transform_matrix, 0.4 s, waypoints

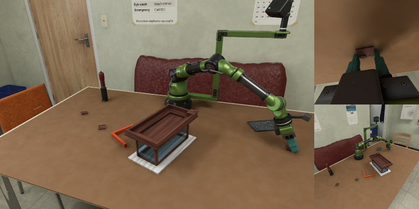R 257 596 19, 0 47 -88, -100 0 0, 38. Camera 1206 332 625, -84 -33 -43, -35 94 -3
matrix: -0.005 -1.000 -0.002 0.257 -0.882 0.004 0.472 0.596 -0.472 0.004 -0.882 0.019; gripper: 0.038

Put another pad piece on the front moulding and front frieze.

matrix: -0.005 -1.000 -0.001 0.258 -0.882 0.004 0.472 0.597 -0.472 0.003 -0.882 0.035; gripper: 0.028
